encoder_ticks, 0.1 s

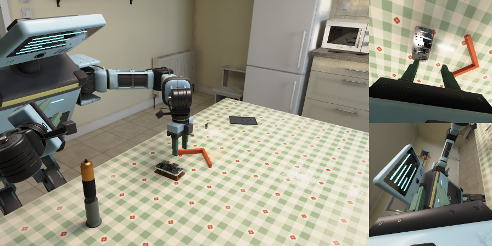R joints 114 41 -66 85 -5 88 -10, 450 -120 1144, -64 76 6, 33 35 -88, 30. L joints 116 58 -82 101 -92 93 -133, 523 326 862, 1 0 -100, -6 100 0, 56. Torso joints 334. Base. Camera 1113 -487 1429, -52 74 -41, 81 59 3
3341,2514,1301,3016,1988,3045,1930,30,3370,2704,1118,3202,997,3109,534,56,334,0,0,2048

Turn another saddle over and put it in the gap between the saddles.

3342,2513,1301,3017,1988,3043,1930,30,3370,2705,1118,3202,997,3109,533,56,334,0,21,2048
